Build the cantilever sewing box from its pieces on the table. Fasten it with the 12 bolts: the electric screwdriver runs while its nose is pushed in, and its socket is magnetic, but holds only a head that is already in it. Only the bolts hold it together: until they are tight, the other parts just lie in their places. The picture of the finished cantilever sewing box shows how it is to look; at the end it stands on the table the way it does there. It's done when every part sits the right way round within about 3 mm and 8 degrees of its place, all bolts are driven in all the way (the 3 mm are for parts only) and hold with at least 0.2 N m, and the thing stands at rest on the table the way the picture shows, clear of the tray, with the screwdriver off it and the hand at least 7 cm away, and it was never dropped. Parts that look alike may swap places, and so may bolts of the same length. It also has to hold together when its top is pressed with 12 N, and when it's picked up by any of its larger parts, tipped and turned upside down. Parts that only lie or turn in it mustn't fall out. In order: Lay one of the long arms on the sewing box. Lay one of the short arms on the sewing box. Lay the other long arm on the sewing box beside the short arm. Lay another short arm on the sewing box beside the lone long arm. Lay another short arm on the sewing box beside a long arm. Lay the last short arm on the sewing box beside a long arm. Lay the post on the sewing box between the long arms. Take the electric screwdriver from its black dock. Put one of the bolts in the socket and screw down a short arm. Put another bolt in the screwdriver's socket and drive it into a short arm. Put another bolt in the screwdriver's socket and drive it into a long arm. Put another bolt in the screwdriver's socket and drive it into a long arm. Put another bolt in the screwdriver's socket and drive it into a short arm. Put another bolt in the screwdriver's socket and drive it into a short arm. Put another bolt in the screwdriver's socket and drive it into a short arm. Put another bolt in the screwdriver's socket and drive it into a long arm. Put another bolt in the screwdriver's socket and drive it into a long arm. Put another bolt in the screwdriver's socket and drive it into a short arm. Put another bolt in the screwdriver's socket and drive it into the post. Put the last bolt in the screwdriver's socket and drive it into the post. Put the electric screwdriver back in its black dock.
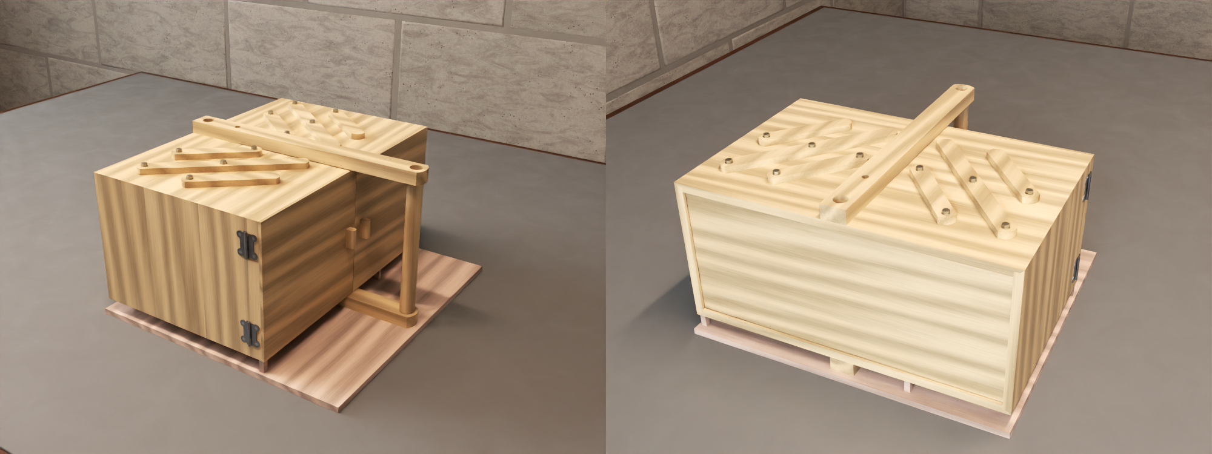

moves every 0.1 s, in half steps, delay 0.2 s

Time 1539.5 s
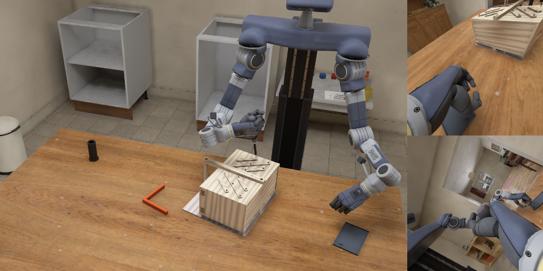C532 R563711626569467564566493425000t535564603i520538567m506537567r491533563l478531560e526749687 L638787576480591537587500549003t518467606i518440608m506457574r490460566l478461559e674749643

hold
hold
hold
Rl499510487
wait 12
Rl500510486
hold
hold
hold
hold
hold
hold
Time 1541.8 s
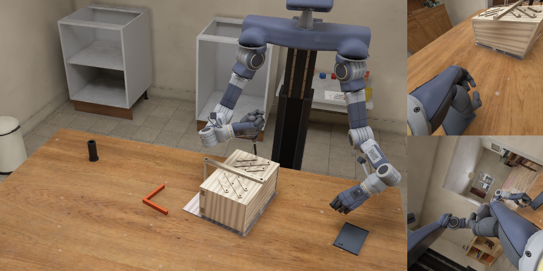C532 R563711626569467564566493425000t535564603i520538567m506537567r491533563l478531560e526749687 L638787576480591537587500549003t518467606i518440608m506457574r490460566l478461559e674749643

hold
Rr499510491
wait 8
Rr499510490
hold
hold
hold
hold
hold
hold
hold
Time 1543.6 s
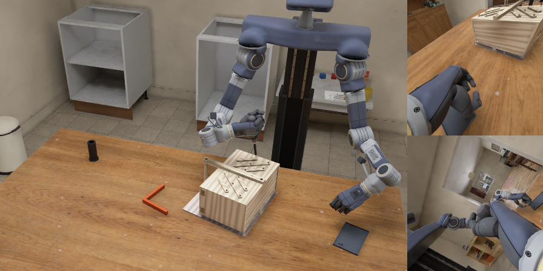C532 R563711626569467564566493425000t535564603i520539567m506537567r491533563l478531560e526749687 L638787576480591537587500549003t518467606i518440608m506457574r490460566l478461559e674749643

Rl499510487
hold
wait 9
Rm499507493
hold
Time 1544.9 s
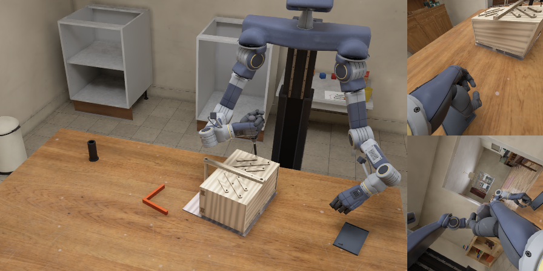C532 R563711626569467564566493425000t535564603i520539567m505537567r491533563l478531560e526749687 L638787576480591537587500549003t518467606i518440608m506457574r490460566l478461559e674749643

hold
hold
Rl500510486
Rm500507493
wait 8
Rm500507493
hold
hold
hold
hold
hold
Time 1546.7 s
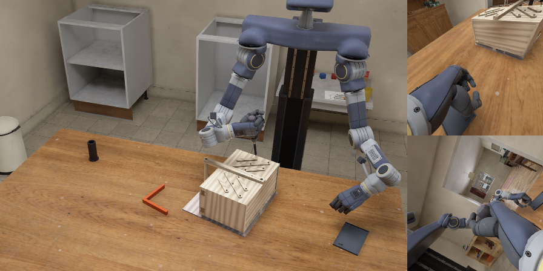C532 R563711626569467564566493425000t535564603i520539567m505537567r491533563l478531560e526749687 L638787576480591537587500549003t518467606i518440608m506457574r490460566l478461559e674749643

hold
hold
Rl499510486
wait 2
Rr498510490
hold
Ri501507493
hold
Rr499510490
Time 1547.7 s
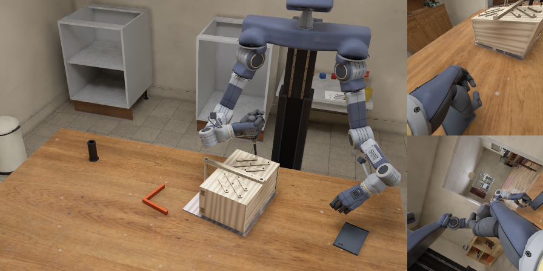C532 R563711626569467564566493425000t535564603i520539567m505537567r490533563l478531560e526749687 L638787576480591537587500549003t518467606i518440608m506457574r490460566l478461559e674749643

hold
hold
hold
Rm501507492
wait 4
Ri500506492m499507493r499510490
hold
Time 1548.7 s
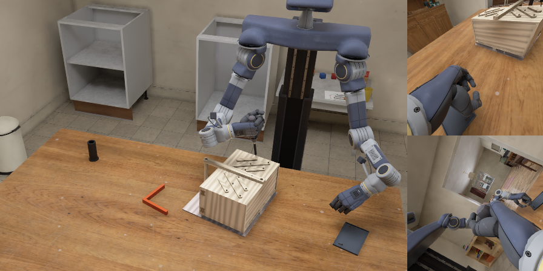C532 R563711626569467564566493425000t535564603i520539567m506537567r491533563l478531560e526749687 L638787576480591537587500549003t518467606i518440608m506457574r490460566l478461559e674749643

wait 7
Rl500510486
hold
hold
hold
hold
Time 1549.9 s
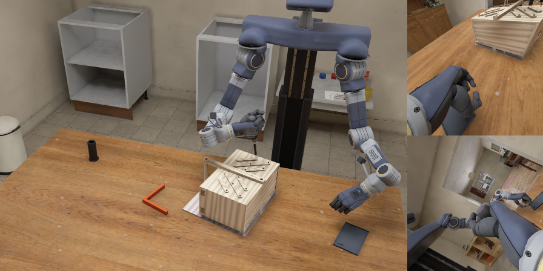C532 R563711626569467564566493425000t535564603i520539567m505537567r491533563l478531560e526749687 L638787576480591537587500549003t518467606i518440608m506457574r490460566l478461559e674749643

hold
Ri501507493
hold
hold
hold
hold
Ri501506492m500507492
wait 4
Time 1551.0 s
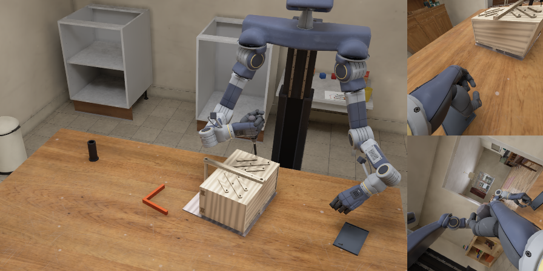C532 R563711626569467564566493425000t535564603i520538567m506537567r491533563l478531560e526749687 L638787576480591537587500549003t518467606i518440608m506457574r490460566l478461559e674749643

hold
hold
Rm500507493
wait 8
Rl499510487
hold
hold
hold
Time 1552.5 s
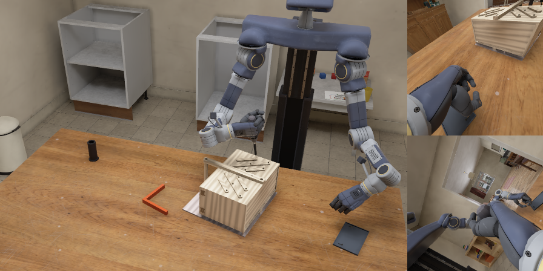C532 R563711626569467564566493425000t535564603i520539567m506537567r491533563l478531560e526749687 L638787576480591537587500549003t518467606i518440608m506457574r490460566l478461559e674749643

hold
Ri500507493
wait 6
Ri501506492
Rl500510486
hold
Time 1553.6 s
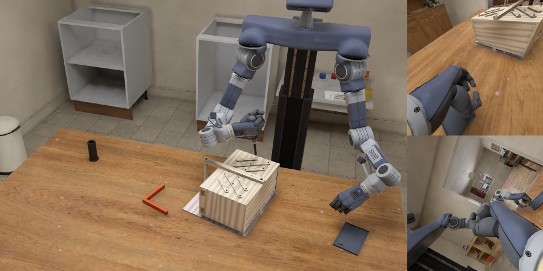C532 R563711626569467564566493425000t535564603i520539567m506537567r491533563l478531560e526749687 L638787576480591537587500549003t518467606i518440608m506457574r490460566l478461559e674749643

hold
hold
hold
hold
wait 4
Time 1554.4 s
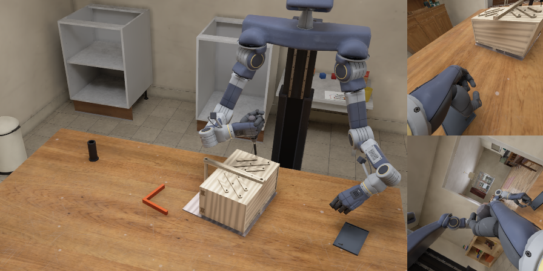C532 R563711626569467564566493425000t535564603i520539567m506537567r491533563l478531560e526749687 L638787576480591537587500549003t518467606i518440608m506457574r490460566l478461559e674749643

hold
hold
hold
hold
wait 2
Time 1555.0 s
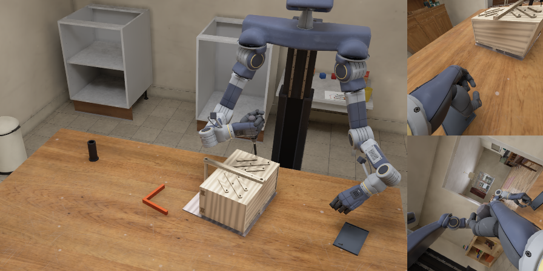C532 R563711626569467564566493425000t535564603i520539567m506537567r491533563l478531560e526749687 L638787576480591537587500549003t518467606i518440608m506457574r490460566l478461559e674749643

Rr499510491
hold
hold
hold
hold
hold
Rl499510486
hold
Rr499510490
hold
Rm499507493
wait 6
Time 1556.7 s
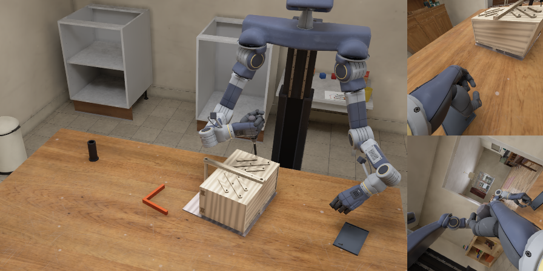C532 R563711626569467564566493425000t535564603i520539567m505537567r491533563l478531560e526749687 L638787576480591537587500549003t518467606i518440608m506457574r490460566l478461559e674749643

Rm500507493
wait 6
Rm500507492
hold
hold
hold
hold
hold
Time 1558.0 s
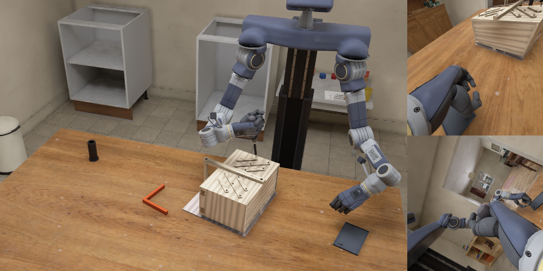C532 R563711626569467564566493425000t535564603i520538567m505537567r491533563l478531560e526749687 L638787576480591537587500549003t518467606i518440608m506457574r490460566l478461559e674749643

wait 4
Rl500510486
hold
hold
hold
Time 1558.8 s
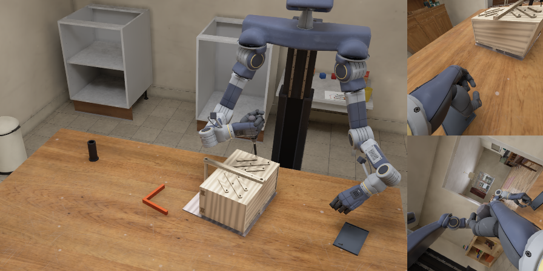C532 R563711626569467564566493425000t535564603i520538567m505537567r491533563l478531560e526749687 L638787576480591537587500549003t518467606i518440608m506457574r490460566l478461559e674749643

hold
hold
Rm501507493
hold
hold
hold
Rm500507493
hold
Rm499507493
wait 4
Rr498510490
hold
hold
hold
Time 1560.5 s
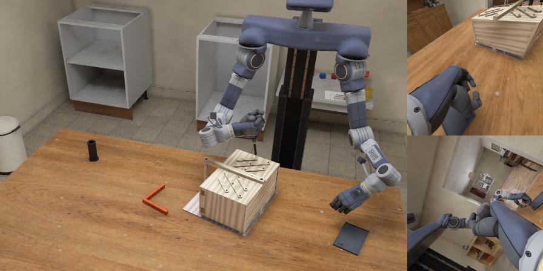C532 R563711626569467564566493425000t535564603i520538567m505537567r490533563l478531560e526749687 L638787576480591537587500549003t518467606i518440608m506457574r490460566l478461559e674749643

Rr499510490
hold
hold
hold
Rl499510487
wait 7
Rr499510490
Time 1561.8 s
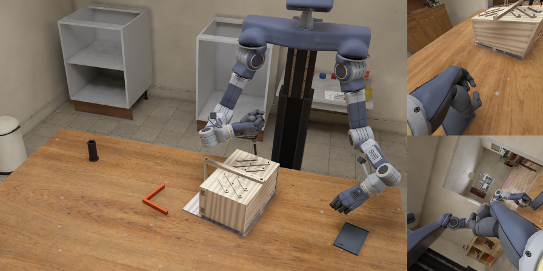C532 R563711626569467564566493425000t535564603i520538567m505537567r491533563l478531560e526749687 L638787576480591537587500549003t518467606i518440608m506457574r490460566l478461559e674749643

hold
hold
hold
hold
hold
Rl500510486
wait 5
Rm500507493
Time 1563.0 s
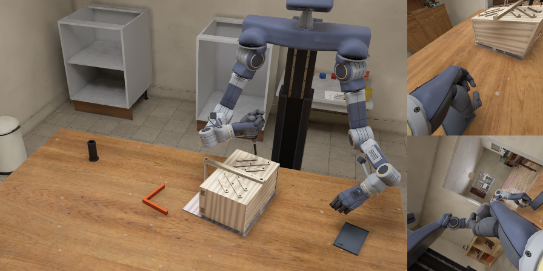C532 R563711626569467564566493425000t535564603i520538567m505537567r491533563l478531560e526749687 L638787576480591537587500549003t518467606i518440608m506457574r490460566l478461559e674749643

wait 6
Rl499510486
hold
Ri501507493
hold
hold
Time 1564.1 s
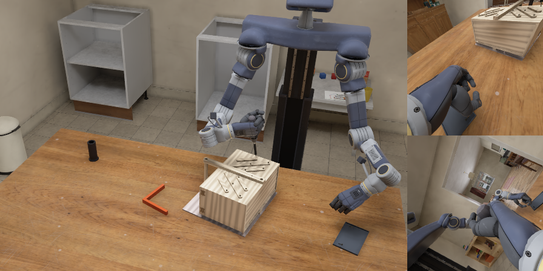C532 R563711626569467564566493425000t535564603i520538567m505537567r491533563l478531560e526749687 L638787576480591537587500549003t518467606i518440608m506457574r490460566l478461559e674749643

hold
hold
hold
Rm500507492
hold
hold
hold
Ri500506492
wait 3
R502500503
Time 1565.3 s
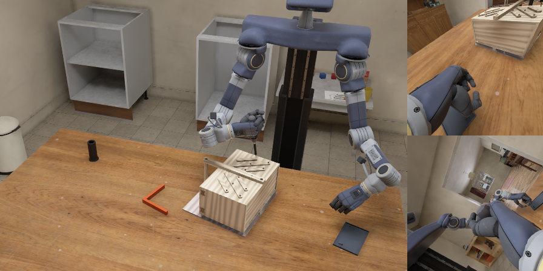C532 R563711626569467564566493425000t535564603i520538567m506537567r491533563l478531560e526749687 L638787576480591537587500549003t518467606i518440608m506457574r490460566l478461559e674749643

R502504503
R502506503501500502500
R504506502m500507493
R503506501
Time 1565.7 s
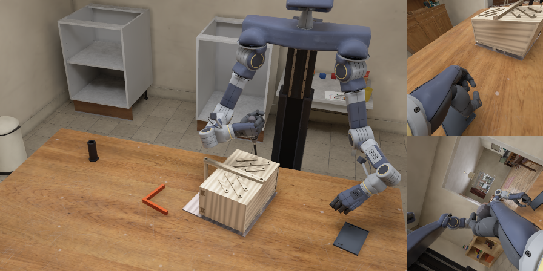C532 R564712626569467564566494425000t535564603i520538567m506537567r491533563l478531560e527749688 L638787576480591537587500549003t518467606i518440608m506457574r490460566l478461559e674749643

R501504502
R499502503
R499502503
R501502502
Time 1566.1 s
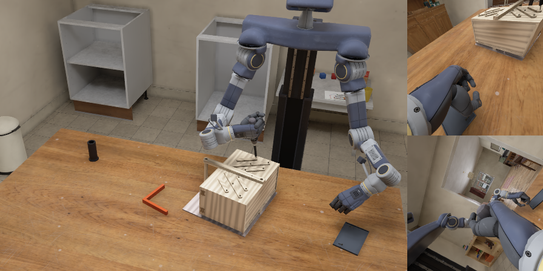C532 R564713626570467564566494425000t535564603i520538567m506537567r491533563l478531560e527750688 L638787576480591537587500549003t518467606i518440608m506457574r490460566l478461559e674749643

Rl500510486
R500500500
R500500500498498501500i501507493
R504500507495498503500
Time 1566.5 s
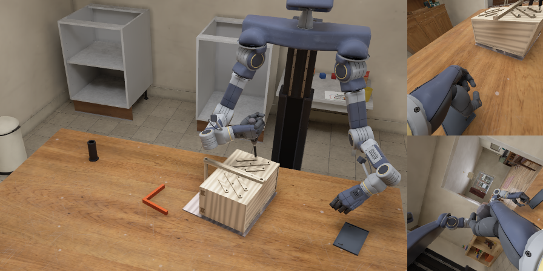C532 R564714626570467564566494425000t535564603i520538567m506537567r491533563l478531560e527749687 L638787576480591537587500549003t518467606i518440608m506457574r490460566l478461559e674749643

R510500517491500508500
R514502524487500510500
R516502528485500511500
R518502527485498511500
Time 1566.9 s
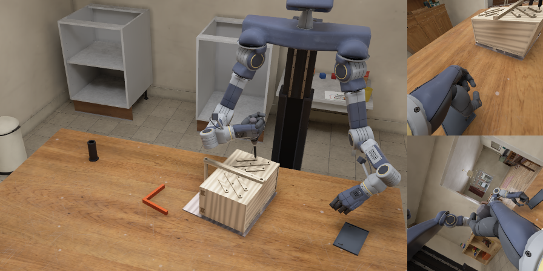C532 R565714628570472565566493426000t535564603i520539567m506537567r491533563l478531560e527750688 L638787576480591537587500549003t518467606i518440608m506457574r490460566l478461559e674749643

R518502527485498511500
R518502527484500512500i501506492
R517502529484500512500
R515502526487498510500
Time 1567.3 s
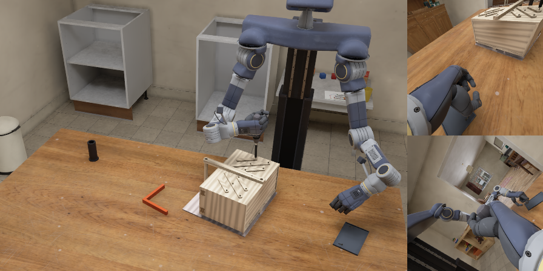C532 R570716634572486568568490427000t535564603i520539567m506537567r491533563l478531560e530751690 L638787576480591537587500549003t518467606i518440608m506457574r490460566l478461559e674749643

R512500521489498509500
R507500512
hold
hold
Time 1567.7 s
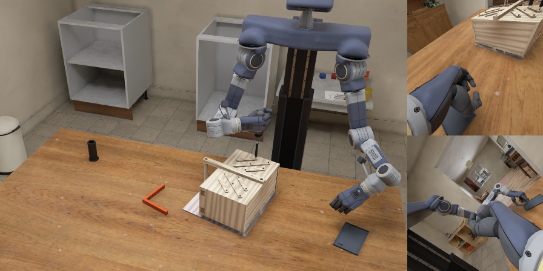C532 R573717638572495570569488428000t535564603i520538567m506537567r491533563l478531560e532752692 L638787576480591537587500549003t518467606i518440608m506457574r490460566l478461559e674749643

hold
hold
hold
Rm499507493
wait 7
Rm500507493
Rl499510487
Ri500507493
hold
hold
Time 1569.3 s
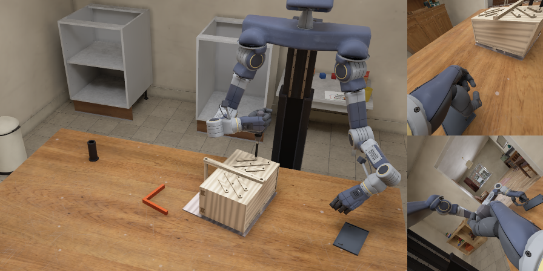C532 R572717638571495570569488428000t535564603i520539567m505537567r491533563l478531560e532752692 L638787576480591537587500549003t518467606i518440608m506457574r490460566l478461559e674749643

hold
hold
Ri501506492m500507492
hold
hold
Rl499510486
hold
hold
hold
Rl500510486
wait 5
R500500504
R500502504
R502502503
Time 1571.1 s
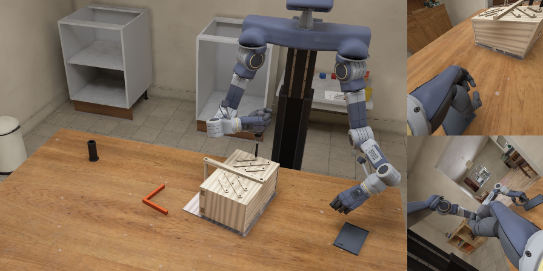C532 R572717638571495570569488428000t535564603i520539567m505537567r491533563l478531560e532752692 L638787576480591537587500549003t518467606i518440608m506457574r490460566l478461559e674749643

R502502503
R500502504
R500502504
hold
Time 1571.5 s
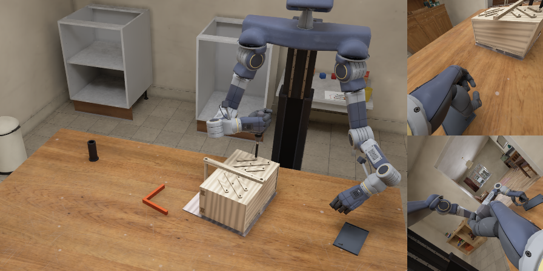C532 R573718638571495570569488429000t535564603i520539567m505537567r491533563l478531560e532752692 L638787576480591537587500549003t518467606i518440608m506457574r490460566l478461559e674749643

R501502502
hold
hold
hold
R499500503
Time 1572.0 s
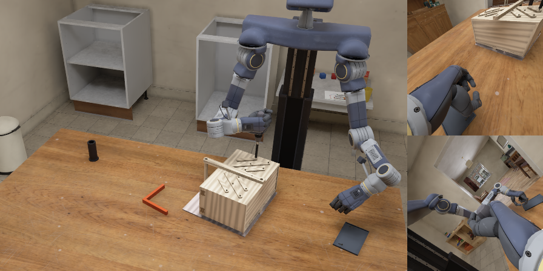C532 R573718638571496570569488429000t535564603i520539567m505537567r491533563l478531560e532752692 L638787576480591537587500549003t518467606i518440608m506457574r490460566l478461559e674749643

hold
hold
hold
hold
hold
hold
hold
Rm500507493
hold
hold
Rl499510486
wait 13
Rl500510486
hold
hold
Rr499510491
hold
hold
hold
hold
hold
hold
Rl499510486
R499502503
R502504503r499510490
R502506503e499500505
R502508503
